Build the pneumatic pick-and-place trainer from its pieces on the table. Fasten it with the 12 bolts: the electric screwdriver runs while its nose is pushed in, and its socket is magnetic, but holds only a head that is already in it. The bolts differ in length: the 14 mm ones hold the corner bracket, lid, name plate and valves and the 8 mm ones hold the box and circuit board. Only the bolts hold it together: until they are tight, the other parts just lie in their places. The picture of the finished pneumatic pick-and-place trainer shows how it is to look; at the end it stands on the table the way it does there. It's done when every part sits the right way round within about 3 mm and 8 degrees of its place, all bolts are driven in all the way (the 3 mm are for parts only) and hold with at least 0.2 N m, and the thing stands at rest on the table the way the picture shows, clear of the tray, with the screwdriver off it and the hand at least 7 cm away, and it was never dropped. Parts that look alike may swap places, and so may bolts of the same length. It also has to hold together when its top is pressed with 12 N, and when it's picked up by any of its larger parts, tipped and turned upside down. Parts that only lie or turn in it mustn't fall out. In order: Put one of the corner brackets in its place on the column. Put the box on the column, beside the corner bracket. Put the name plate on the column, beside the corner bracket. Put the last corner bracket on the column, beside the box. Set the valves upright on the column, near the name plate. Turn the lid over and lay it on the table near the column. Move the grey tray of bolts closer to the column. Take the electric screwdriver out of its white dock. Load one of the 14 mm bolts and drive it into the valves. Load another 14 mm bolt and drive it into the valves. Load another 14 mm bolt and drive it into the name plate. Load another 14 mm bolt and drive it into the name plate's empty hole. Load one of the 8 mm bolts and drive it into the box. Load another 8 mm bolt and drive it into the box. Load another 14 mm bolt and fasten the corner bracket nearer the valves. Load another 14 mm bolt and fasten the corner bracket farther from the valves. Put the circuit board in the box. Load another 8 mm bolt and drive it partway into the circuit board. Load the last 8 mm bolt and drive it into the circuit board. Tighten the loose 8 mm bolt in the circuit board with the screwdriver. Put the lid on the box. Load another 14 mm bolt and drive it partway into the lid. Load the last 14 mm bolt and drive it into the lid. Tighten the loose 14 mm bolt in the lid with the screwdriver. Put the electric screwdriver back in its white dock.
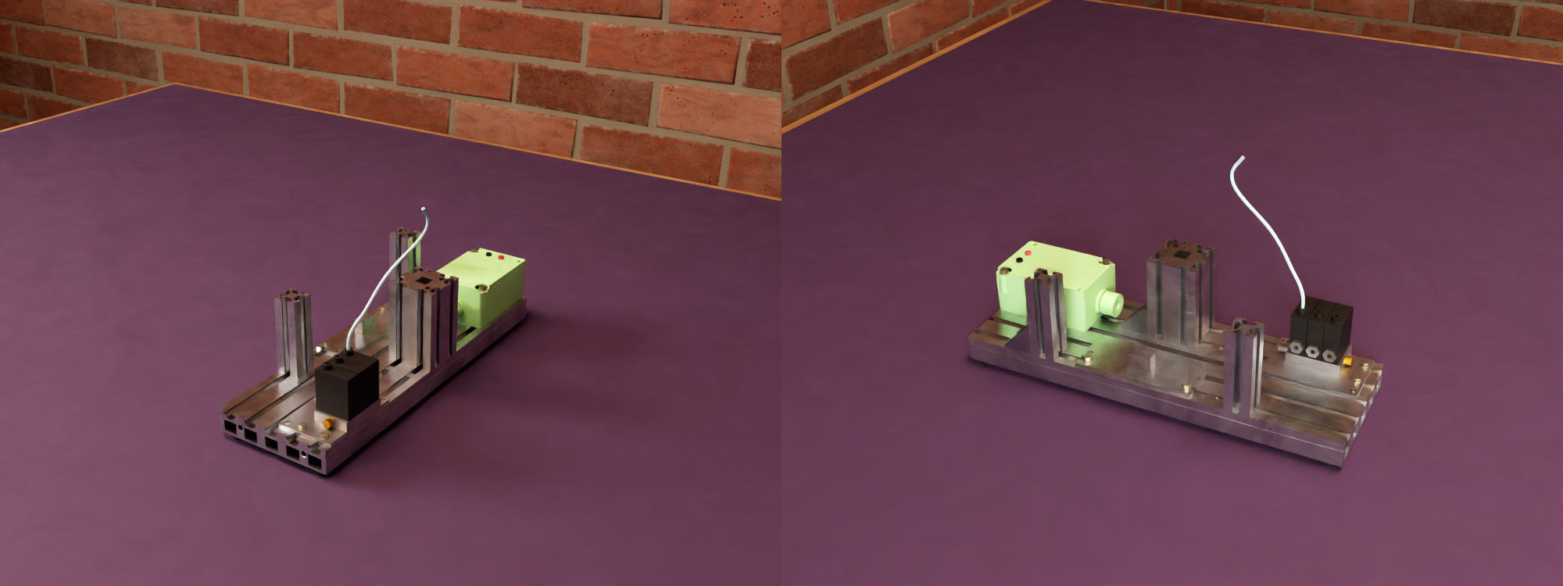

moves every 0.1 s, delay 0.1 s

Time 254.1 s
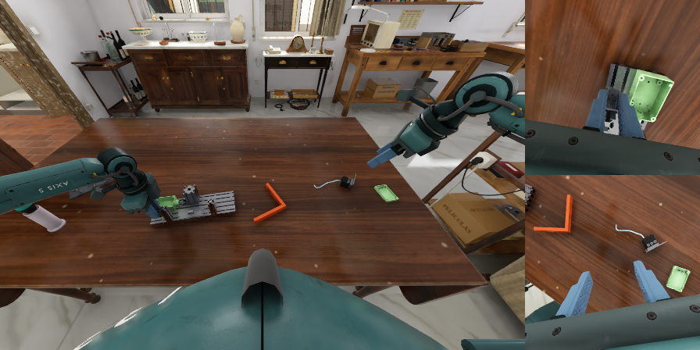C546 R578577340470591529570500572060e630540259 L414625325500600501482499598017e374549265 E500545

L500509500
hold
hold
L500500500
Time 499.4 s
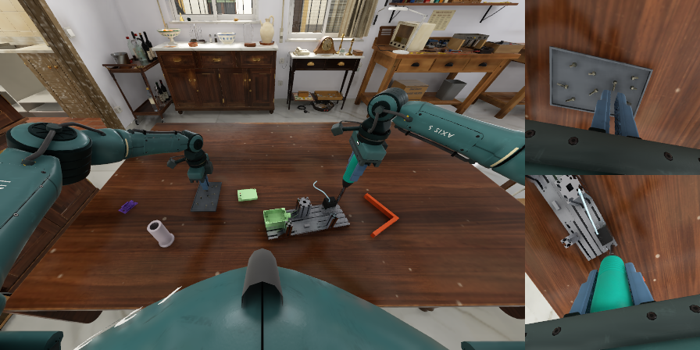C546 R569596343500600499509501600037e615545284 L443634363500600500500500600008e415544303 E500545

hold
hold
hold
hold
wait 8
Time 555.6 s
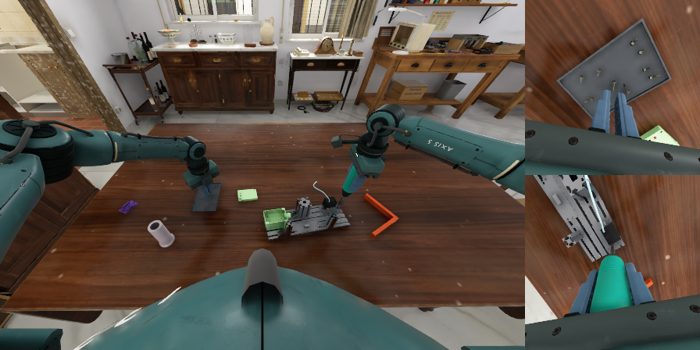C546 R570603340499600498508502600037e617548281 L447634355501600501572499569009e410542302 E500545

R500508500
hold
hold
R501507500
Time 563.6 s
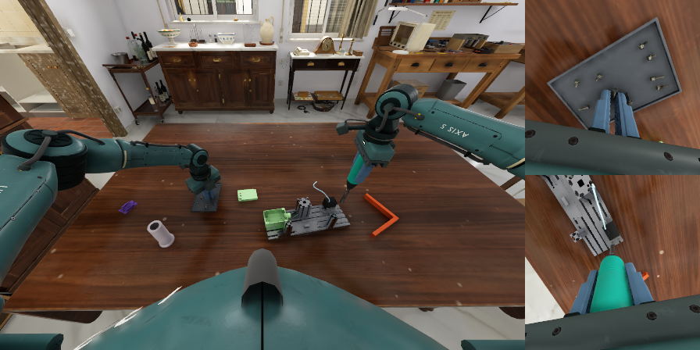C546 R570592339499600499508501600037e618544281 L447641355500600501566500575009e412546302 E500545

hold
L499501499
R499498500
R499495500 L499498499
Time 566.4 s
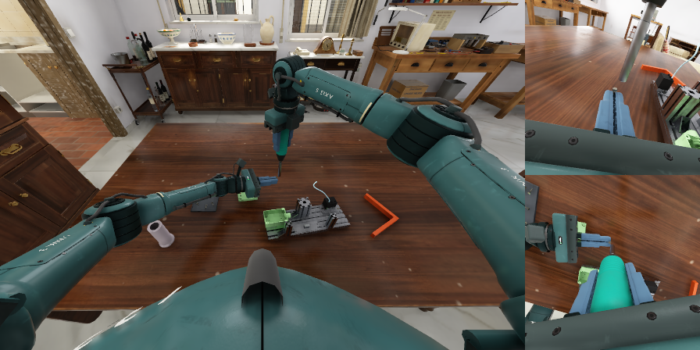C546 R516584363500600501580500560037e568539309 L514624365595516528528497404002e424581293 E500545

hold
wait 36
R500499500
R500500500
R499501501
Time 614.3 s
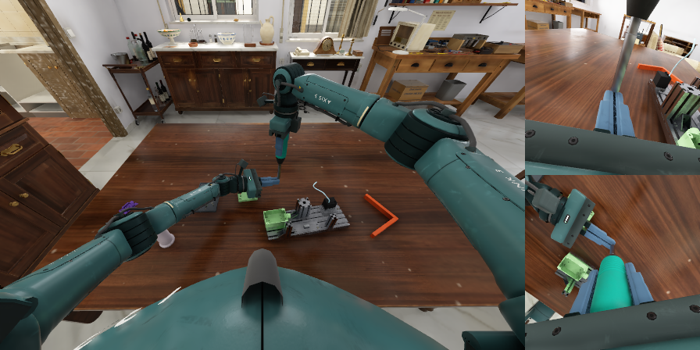C546 R516588364499600500541500591037e567540309 L516625364596515525525500403002e430588289 E500545

R500498500499488500500
R500498500500489500500
R500498499500489500500
R500499500500489500500
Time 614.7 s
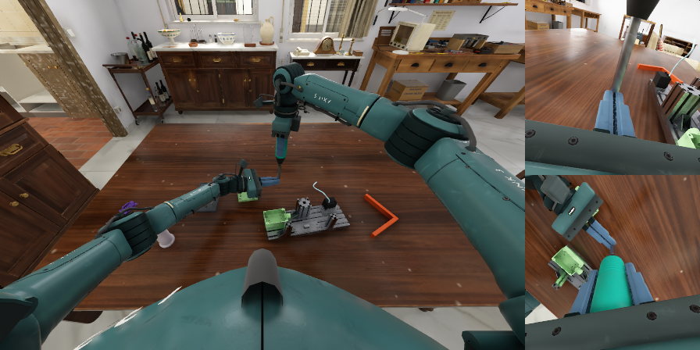C546 R516588364499600500525501597037e567540309 L516625364596515525525500403002e430588289 E500545

R500499500499488500500
R500499500500488500500
R500498499500489500500
R500498499500489500500
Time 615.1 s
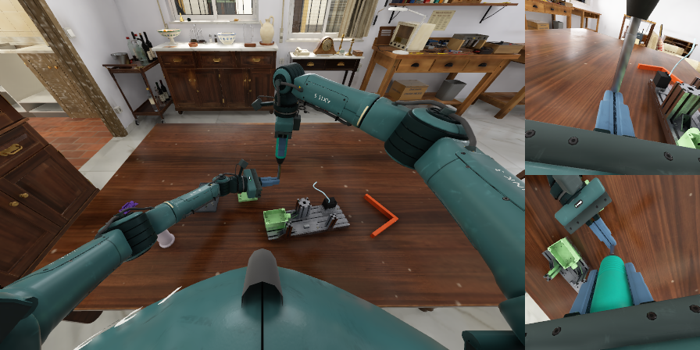C546 R516588364499600499509501600037e567540309 L516625364596515525525500403001e430588289 E500545

R500498500500489500500
R500499500499489500500
R500499500499489500500
R500499499500489500500
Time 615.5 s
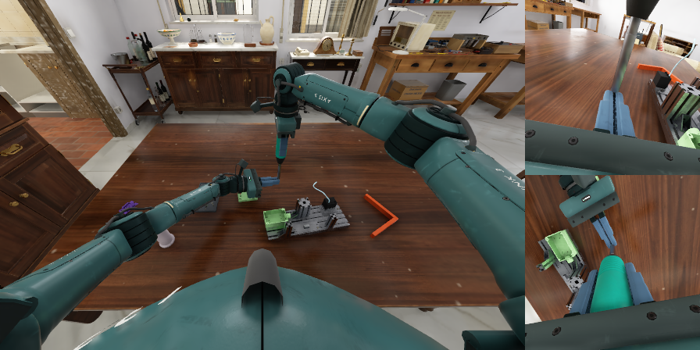C546 R516589364499600499492501600037e567540309 L516625364596515525525500403002e430588289 E500545

R500498499500489500500
R500498500500490500500
R500499500499493500500
hold
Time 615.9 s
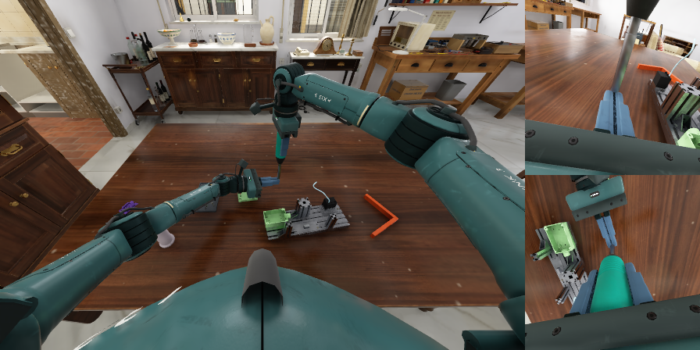C546 R516588364499600499479501598037e567540309 L516625364596515525525500403001e430588289 E500545

R500499499500499500500
hold
R501500499
hold
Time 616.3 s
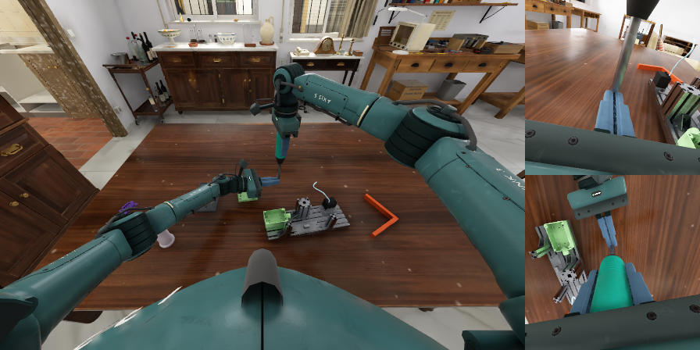C546 R516589364499600499478501597037e567540309 L516625364596515525525500403001e430588289 E500545

hold
R500499500
hold
hold
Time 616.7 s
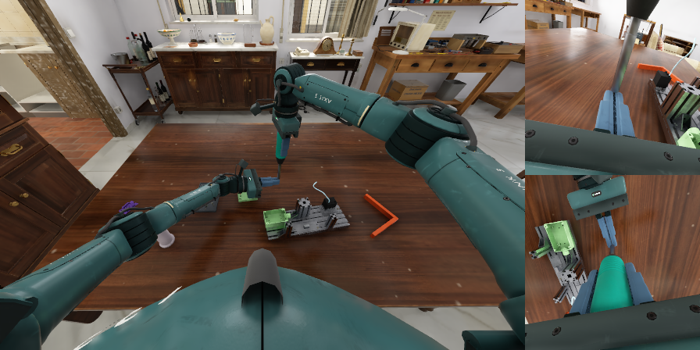C546 R516589364499600499478501597037e567540309 L516625364596515525525500403001e430588289 E500545

hold
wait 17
L500500500500500500514
L500500500500500500513
hold
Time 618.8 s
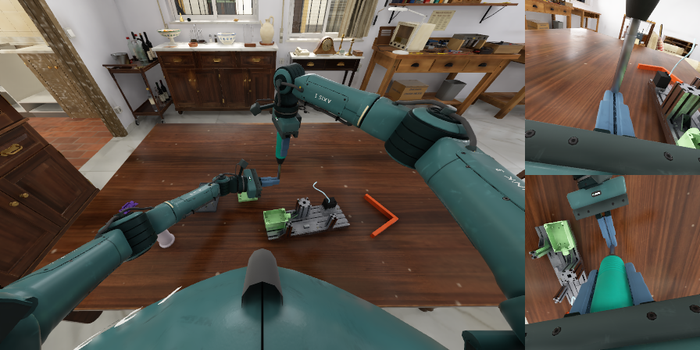C546 R516589364499600499478501598037e567540309 L516625364596515525525500403008e430588289 E500545

hold
L499500499
L497500498
L493499498
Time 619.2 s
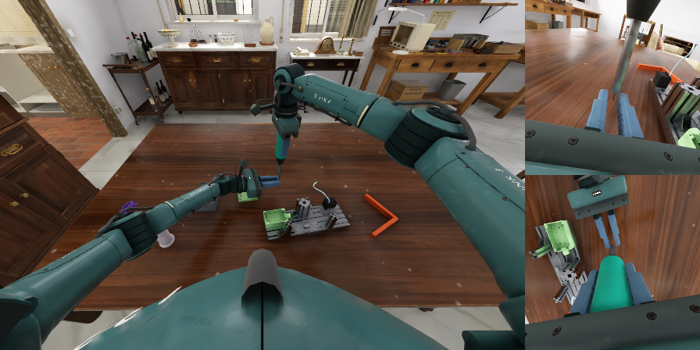C546 R516589364499600499478501597037e567540309 L516625364596515525525500403014e429588289 E500545

R500498500 L487498497500499500500
R500497499 L480498495498497501503
R501496496500501500500 L473499495493493503500
R502494490500502500500 L468500495488488505497
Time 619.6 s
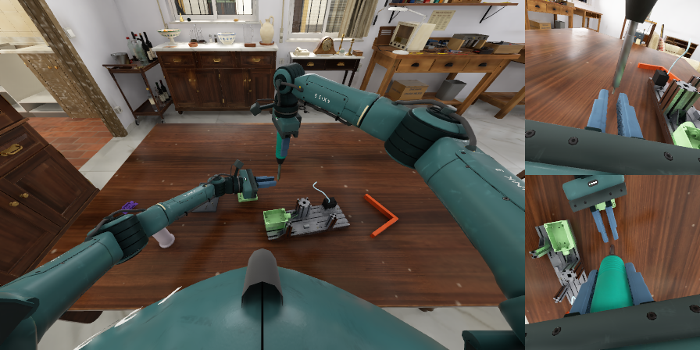C546 R516588364499600499478501598037e568540309 L509624363595517528528498404017e419587286 E500545

R505492481500503500500 L464501495482482507500
R508491472500505500500 L461502494478478509500
R509491468500506500500 L464503494478478508500
R509492468500506500500 L468503495480480507500
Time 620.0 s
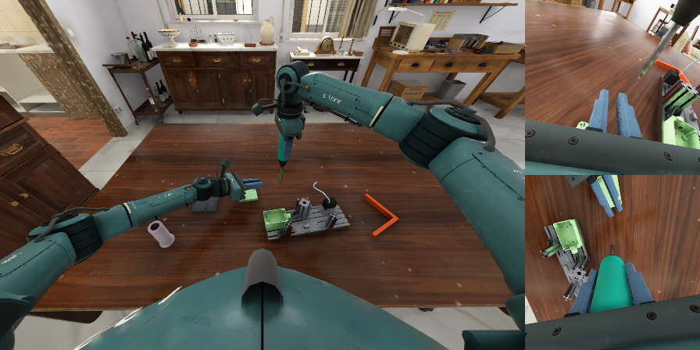C546 R518586355499600500483500599037e578540307 L494625360582536544554478418013e401573286 E500545

R509492468499506500500 L471503495480481507497
R509492466499507500500 L469504495480480508500
R510491464499507500500 L465505494479479509500e509432522
R509492468499506500500e520498492 L467505493481481509500
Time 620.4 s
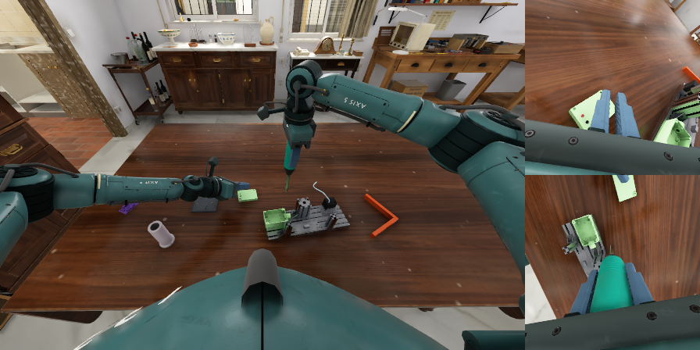C546 R522583342499600500493500600037e588540303 L481626358563557552576465446009e399546295 E500545

R507493475499505499500 L475504494485486507500
R505494481500504500500 L483502497488490505500
R504496483500503500500 L485504496489491504500
R504495484500503500500 L485501497490491504500e515475506
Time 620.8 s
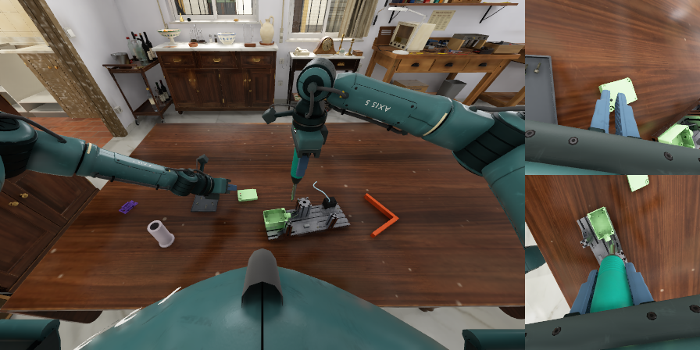C546 R525580331499600500500500600037e594538301 L471627356547573550588463470009e405530299 E500545

R504494484500503500500 L485501496491491504500e509483503
R504496484500503500500 L484501496491490505500e503489500
R504499485499502500500 L482502495489489505500e500492498
R503499486499502500500 L482502494488489504500e499493498
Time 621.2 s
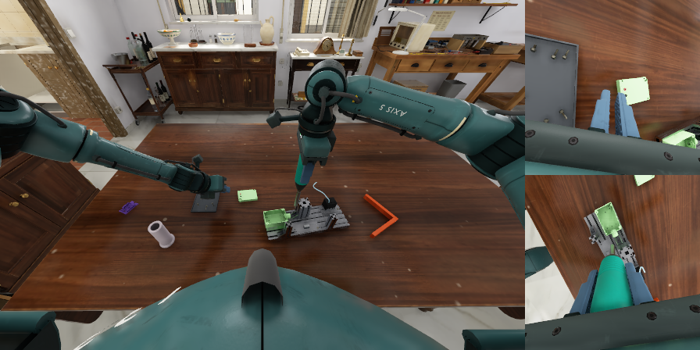C546 R527579325500600500504500600037e597539299 L464628354535582545593466488009e407525299 E500545

R503499487500503500500 L482502494489489504500e500493499
R503500486500503500500 L482501494489489505500e500494499
R503508487 L474502492484484507500e493502497
R503516488500502500500 L465503488478477509500e484514493
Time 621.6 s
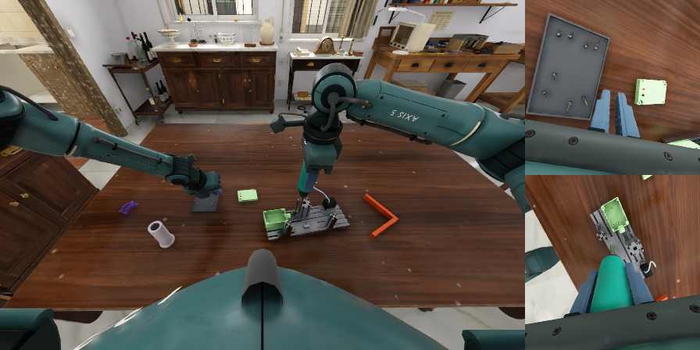C546 R528580319499600499508501600037e600539297 L456629352523591536596472509009e406524298 E500545

R501524492 L462505484475475509500e482523492
R500528496 L465506484477478508500e486527495
R500525500 L474507489483484506500e493524498
R500520500 L482511493488489505500e498522500
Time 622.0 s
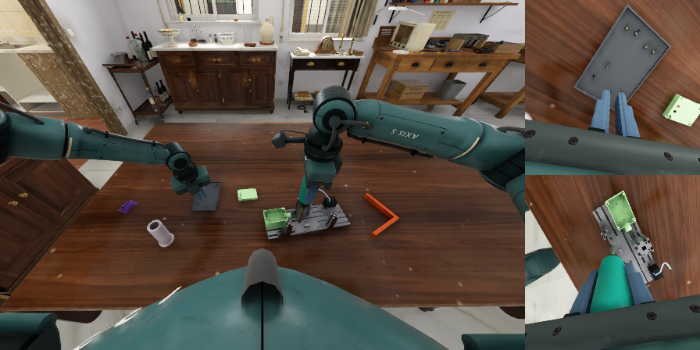C546 R529590316499600499509501600037e601545296 L441630346504600508589493546009e399534295 E500545

R501514500 L491512496494494503500
R500505501500500500500 L496507500e499511500
R500503499 L499506499
L500503499500500500500
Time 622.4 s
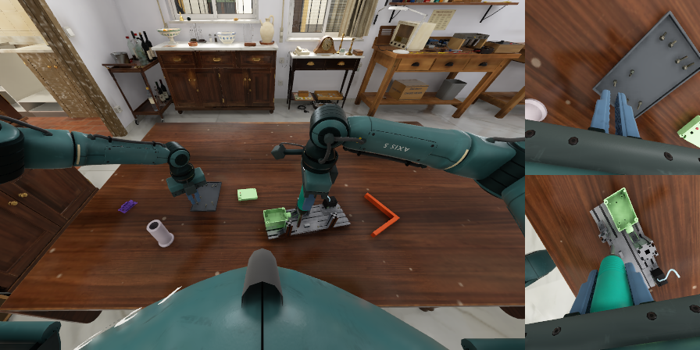C546 R529594317499600499509501600037e601546296 L438632345500600501585500553009e399537295 E500545

hold
hold
hold
hold
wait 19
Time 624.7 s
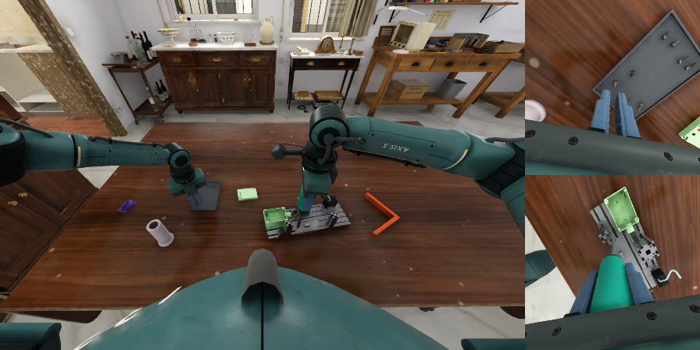C546 R529594317500600499509501600037e601546296 L438633345500600501585500553009e399537295 E500545

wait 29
R500500500
R500502500
R499503500
R499504500
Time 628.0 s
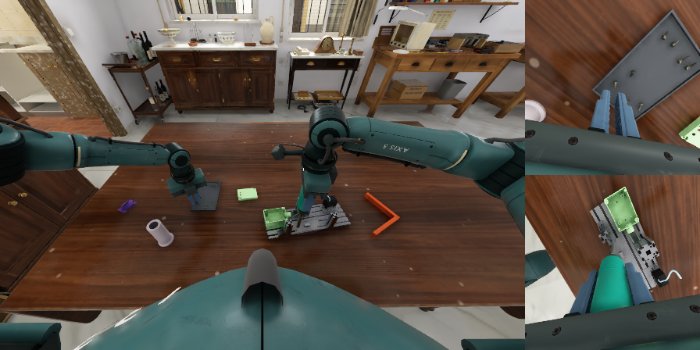C546 R529595317500600499509501600037e601546296 L438633345500600501585500553009e399537295 E500545

R499503500
R500502500
R500501500
hold
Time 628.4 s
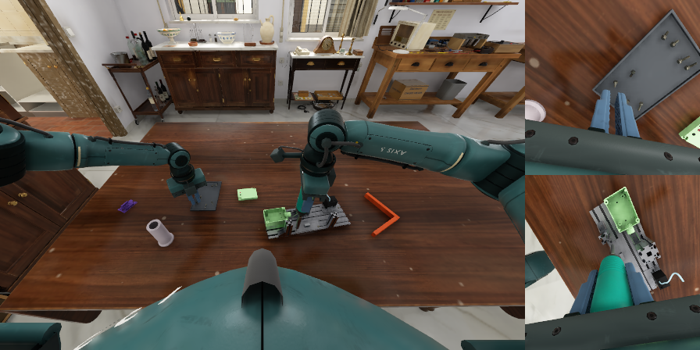C546 R529596317500600499509501600037e601547296 L438633345500600501585500553009e399537295 E500545

R500500500
R500500500
hold
R500500499
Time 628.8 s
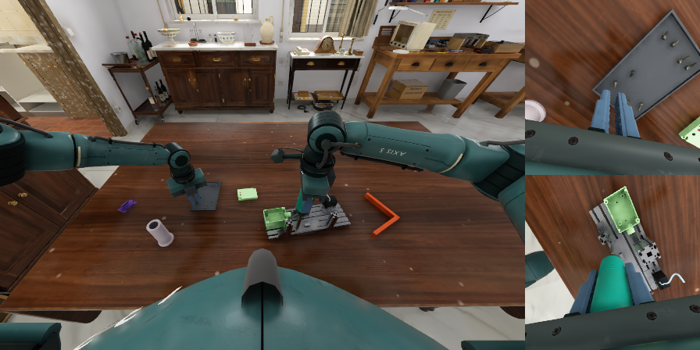C546 R529597317500600499509501600037e601547296 L438633345500600501585500553009e399537295 E500545

R500500499
R500501499
hold
R500500500
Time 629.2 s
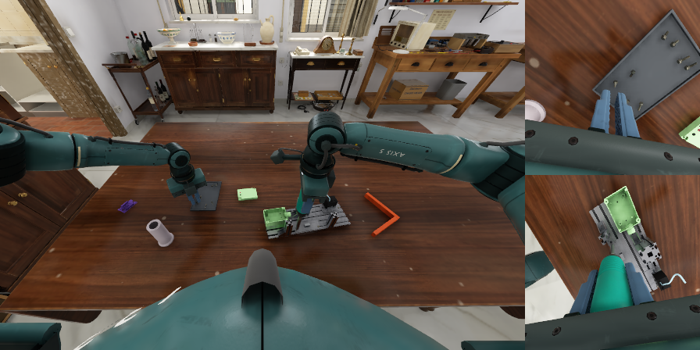C546 R529597316499600499509501600037e601547296 L438633345500600501585500553009e399537295 E500545

R500501500
R500502500
R500502500
R500501500
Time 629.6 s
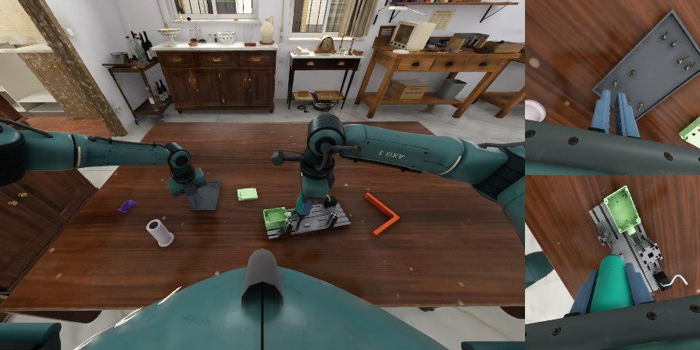C546 R529598316499600499509501600037e601548296 L438633345500600501585500553009e399537295 E500545

R500501500
R500501500
R500501500
hold
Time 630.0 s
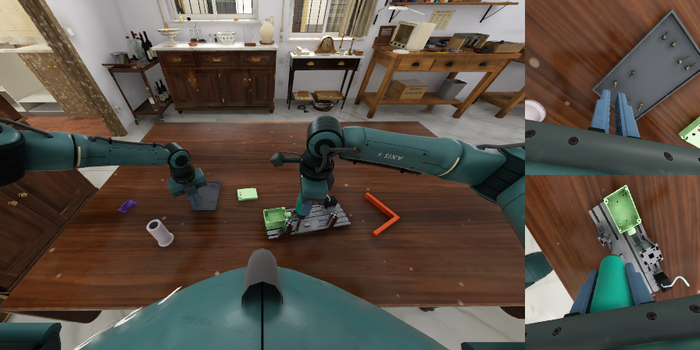C546 R529599317499600499509501600037e601548295 L438633345500600501585500553009e399537295 E500545

R500499500
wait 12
R500500500
R500503500
R500505500
R500505500
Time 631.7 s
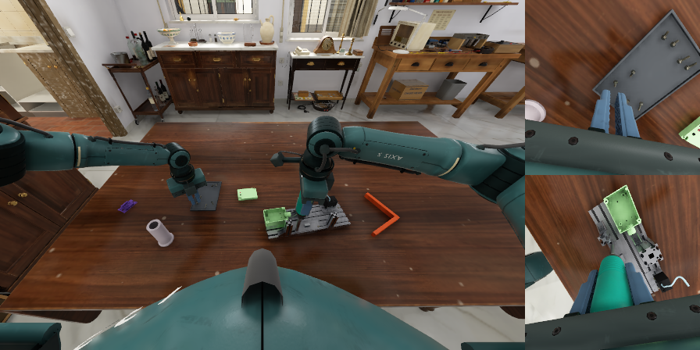C546 R529600317499600499509501600037e601549296 L438633345500600501585500553009e399537295 E500545

R500504500
R500505499
hold
R501505500
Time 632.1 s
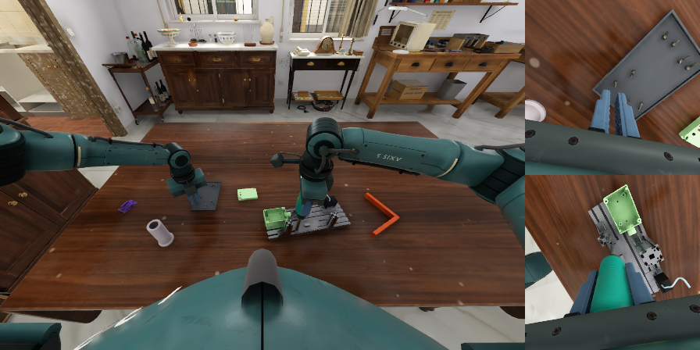C546 R529600317500600499509501600037e601549296 L438633345500600501585500553009e399537296 E500545

R501505500
hold
R500505500
R499506500
